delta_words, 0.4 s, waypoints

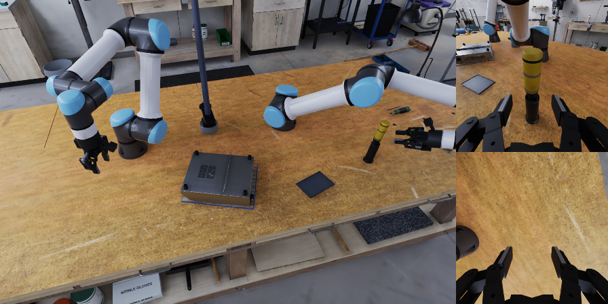R -492 748 736, 0 100 0, -22 0 -98, 62. L 742 815 942, -81 32 49, 52 0 86, 62. Camera 999, -1 69 73, 100 2 0

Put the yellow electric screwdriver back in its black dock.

R right 0 L right 27 up 20 near 15 tipleft 1
